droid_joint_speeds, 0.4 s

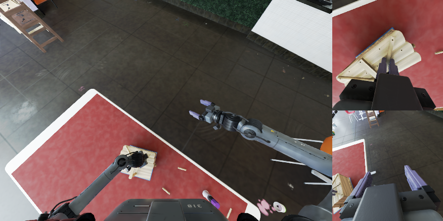R joints 44 72 -80 120 -6 -11 64, 479 -190 425, 60 60 -53, 70 -71 0, 94. L joints -19 32 -35 109 -41 -70 22, 182 164 158, 0 -1 -100, -88 -48 0, 11. Torso joints 702. Base. Head 0 69. Camera 216 0 1049, 36 0 -93, 0 -100 0

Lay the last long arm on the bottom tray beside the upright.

[0.00, 0.00, 0.00, 0.00, 0.00, 0.00, 0.00, 0.00, 0.01, 0.01, -0.03, -0.01, 0.03, 0.01, -0.01, 0.72, 0.000, 0.000, 0.000, 0.000, 0.00, 0.00]
